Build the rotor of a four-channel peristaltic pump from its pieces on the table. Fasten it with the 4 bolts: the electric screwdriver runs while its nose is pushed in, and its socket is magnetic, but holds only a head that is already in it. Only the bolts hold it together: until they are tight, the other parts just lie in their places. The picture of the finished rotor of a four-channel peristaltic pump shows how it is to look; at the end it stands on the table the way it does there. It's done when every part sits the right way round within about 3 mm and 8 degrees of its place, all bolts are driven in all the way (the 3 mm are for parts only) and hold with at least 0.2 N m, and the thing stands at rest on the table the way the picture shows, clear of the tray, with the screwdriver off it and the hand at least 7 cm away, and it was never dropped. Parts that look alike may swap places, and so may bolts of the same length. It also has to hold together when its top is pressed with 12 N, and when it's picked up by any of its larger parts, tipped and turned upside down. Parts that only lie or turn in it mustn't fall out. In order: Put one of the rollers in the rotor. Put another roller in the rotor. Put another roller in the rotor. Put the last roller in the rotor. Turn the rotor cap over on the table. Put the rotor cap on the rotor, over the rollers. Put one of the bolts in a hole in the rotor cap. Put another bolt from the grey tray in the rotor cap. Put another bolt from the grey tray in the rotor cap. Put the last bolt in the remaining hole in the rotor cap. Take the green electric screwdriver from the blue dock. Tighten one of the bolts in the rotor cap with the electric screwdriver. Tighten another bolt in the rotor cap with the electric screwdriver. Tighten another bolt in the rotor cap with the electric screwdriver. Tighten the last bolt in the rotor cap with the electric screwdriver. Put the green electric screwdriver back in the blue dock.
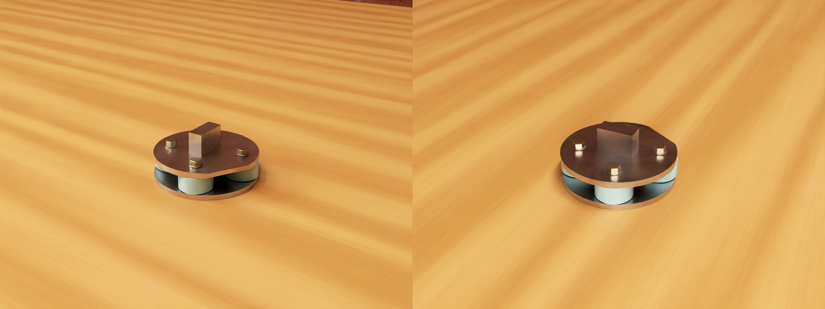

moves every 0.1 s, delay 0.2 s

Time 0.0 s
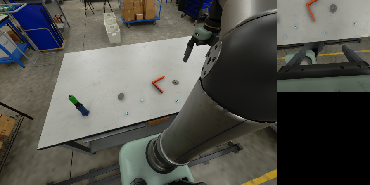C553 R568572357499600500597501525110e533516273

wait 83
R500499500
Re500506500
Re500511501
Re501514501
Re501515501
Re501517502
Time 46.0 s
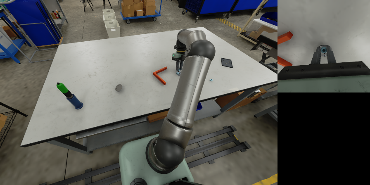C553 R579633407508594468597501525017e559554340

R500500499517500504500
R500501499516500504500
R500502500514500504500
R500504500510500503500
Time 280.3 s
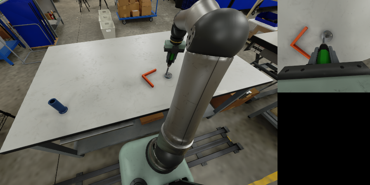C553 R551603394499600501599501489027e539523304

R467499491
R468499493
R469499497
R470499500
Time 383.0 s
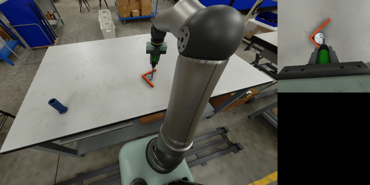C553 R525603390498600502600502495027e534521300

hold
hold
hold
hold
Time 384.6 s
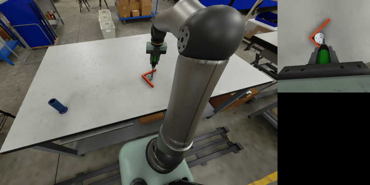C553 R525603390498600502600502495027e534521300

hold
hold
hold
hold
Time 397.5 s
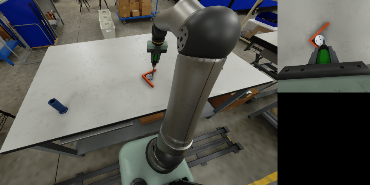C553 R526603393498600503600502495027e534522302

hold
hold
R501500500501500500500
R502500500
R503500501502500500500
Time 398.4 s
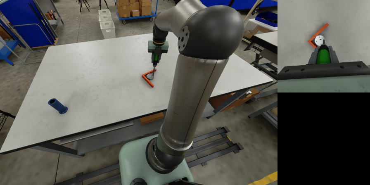C553 R528603393498600506600502495027e534521301

R502500505
R503500506
R502500505501500500500
R502500505
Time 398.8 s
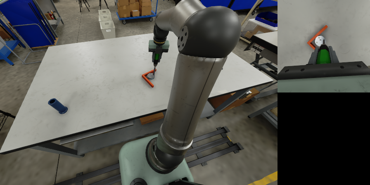C553 R529603395498600506600502495027e534522303

R500499500500500500500
R499500498500500500500
R499500498
hold
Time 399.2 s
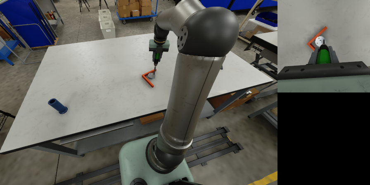C553 R529603396498600506600502495027e535523304

hold
hold
hold
hold
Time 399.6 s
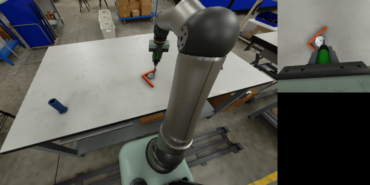C553 R529603396499600506600502495027e535522304

hold
hold
hold
hold
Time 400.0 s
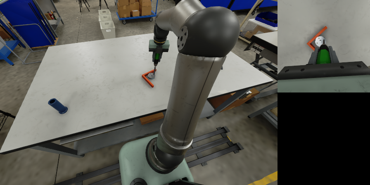C553 R529603396499600506600502495027e535522304

hold
hold
hold
hold
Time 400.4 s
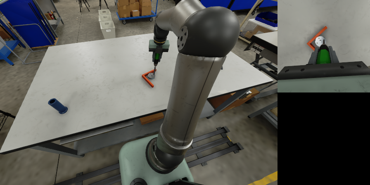C553 R529603396499600506600502495027e535522304

hold
hold
hold
hold
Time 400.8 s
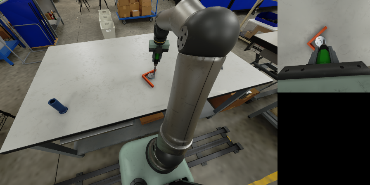C553 R529603396499600506600502495027e535522304

hold
hold
hold
hold
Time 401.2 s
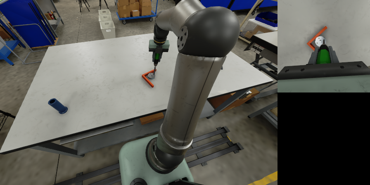C553 R529603396499600506600502495027e535522304

hold
hold
hold
hold
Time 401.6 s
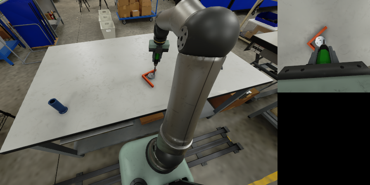C553 R529603396499600506600502495027e535522304

hold
hold
hold
hold
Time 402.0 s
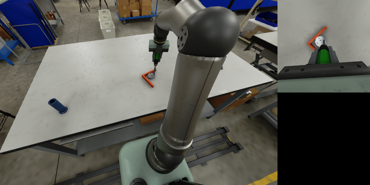C553 R529603396499600506600502495027e535522304

hold
hold
hold
hold
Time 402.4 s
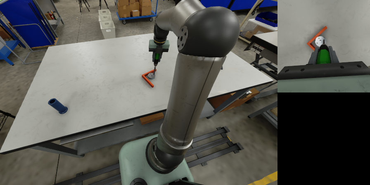C553 R529603396499600506600502495027e535522304

hold
hold
hold
hold
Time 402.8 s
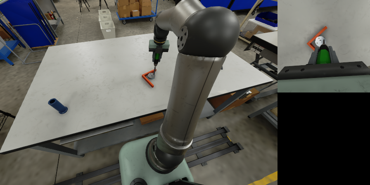C553 R529603396499600506600502495027e535522304

hold
hold
hold
hold
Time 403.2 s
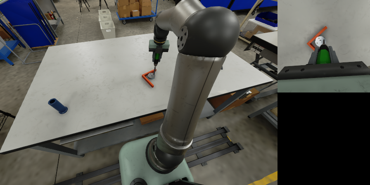C553 R529603396499600506600502495027e535522304

hold
hold
hold
hold
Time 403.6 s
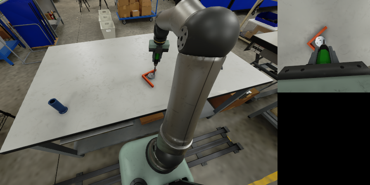C553 R529603396499600506600502495027e535522304

hold
hold
hold
hold
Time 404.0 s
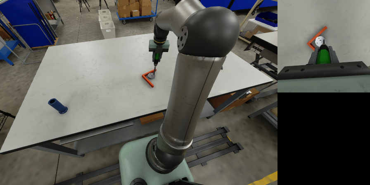C553 R529603396499600506600502495027e535522304

hold
hold
R500500500501500500500
R500500501
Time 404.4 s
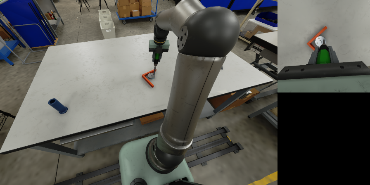C553 R529603396499600506600502495027e535522304

R501499502501500500500
R503499504
R504499504502500500500
R503499504
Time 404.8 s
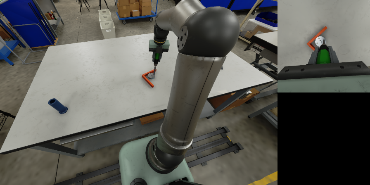C553 R530603397499600506600502495027e535522304

R503499505
R503500505
R503499504
R502499505
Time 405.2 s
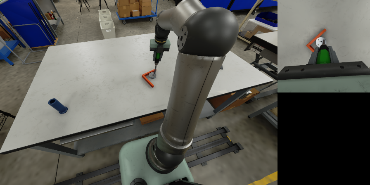C553 R531603399499600508600502495027e535523305

R502499505
R502499505
R502499505
R502499504
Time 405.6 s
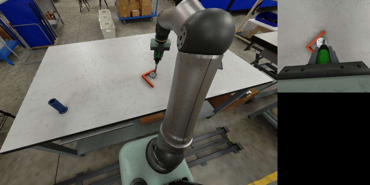C553 R532603401499600507600502495027e535524307

R501499503
R499499500
R497499498
R496499496
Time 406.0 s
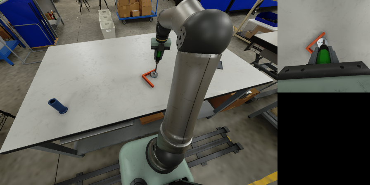C553 R533603402499600507600502495027e536524308

R495499496
R495499497
R495499497
R495499497
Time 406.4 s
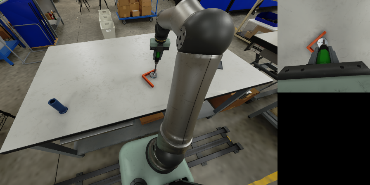C553 R531603401499600508600502495027e535524307

R495499497
R495500497
R495499496
R495499497
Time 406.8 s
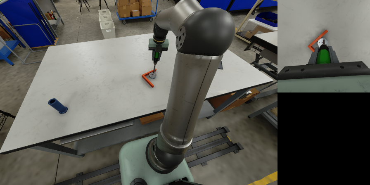C553 R529603400499600508600502495027e535523306

R496499497
R496500497
R496499497
R496499497
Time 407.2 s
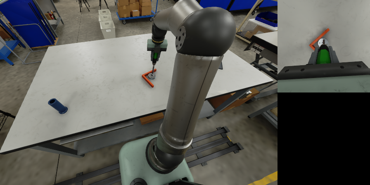C553 R527603398499600508600502495027e534523305

R495499497
R495499497
R495499497
R496499497
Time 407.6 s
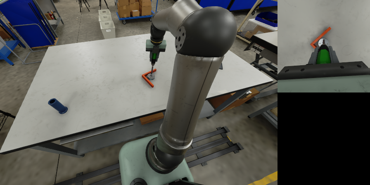C553 R525603397499600508600502495027e533522304

R497499497
R498499498
hold
hold
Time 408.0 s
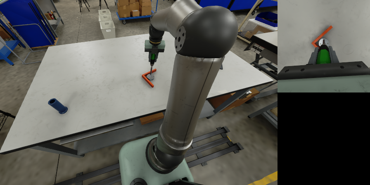C553 R523603396499600508600502495027e533522303

hold
hold
hold
hold
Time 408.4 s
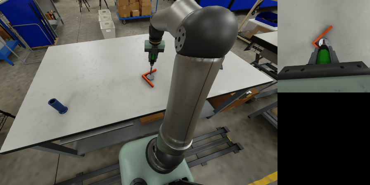C553 R523603396499600508600502495027e533522303

hold
hold
hold
hold
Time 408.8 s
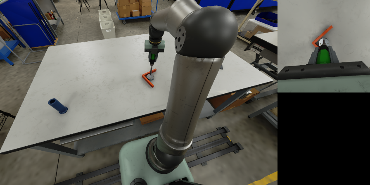C553 R523603396499600508600502495027e533522303

hold
hold
hold
hold
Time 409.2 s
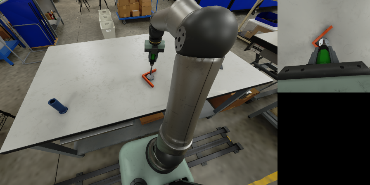C553 R523603396499600508600502495027e533522303

hold
hold
hold
hold
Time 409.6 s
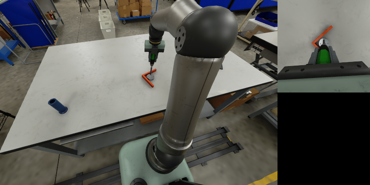C553 R523603396499600508600502495027e533522303

hold
hold
hold
hold
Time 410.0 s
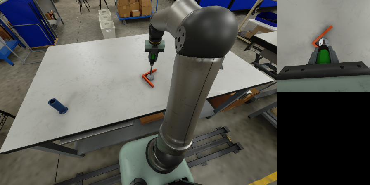C553 R523603396499600508600502495027e533522303

hold
hold
hold
hold
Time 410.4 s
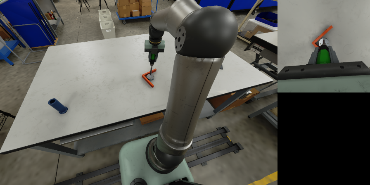C553 R523603396499600508600502495027e533522303

hold
hold
hold
hold
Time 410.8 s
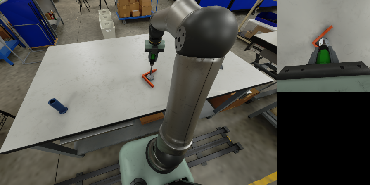C553 R523603396499600508600502495027e533522303

hold
hold
hold
hold
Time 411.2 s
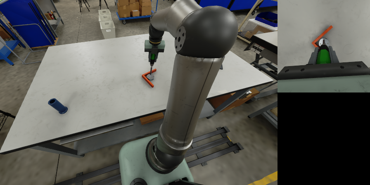C553 R523603396499600508600502495027e533522303

hold
hold
hold
hold
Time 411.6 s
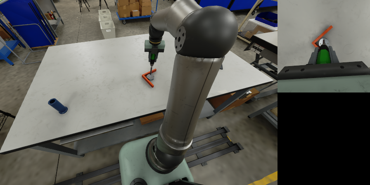C553 R523603396499600508600502495027e533522303

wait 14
R498499500
R495499500
R493500501
R493500501
R495499501
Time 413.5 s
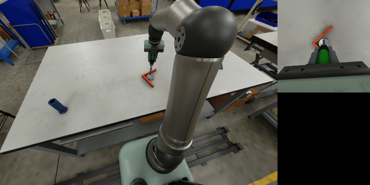C553 R522603396499600508600502495027e533522303

R496499500
R497499500
hold
hold
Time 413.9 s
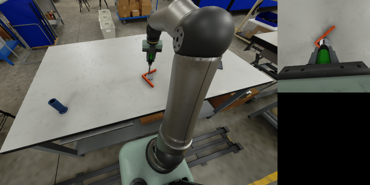C553 R520603396499600508600502495027e532522303

hold
hold
hold
hold
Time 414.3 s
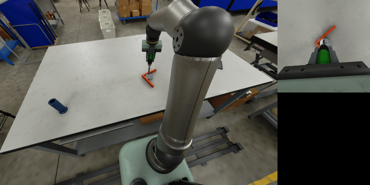C553 R519603396499600508600502495027e532522303

hold
hold
hold
hold
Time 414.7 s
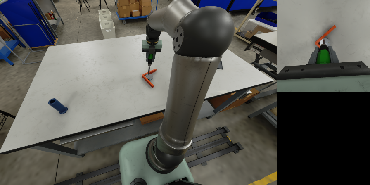C553 R519603396499600508600502495027e532522303

hold
hold
hold
hold
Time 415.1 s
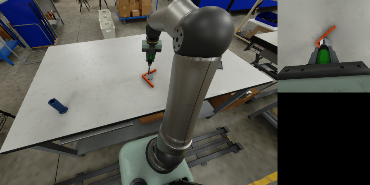C553 R519603396499600508600502495027e532522303

hold
hold
hold
hold
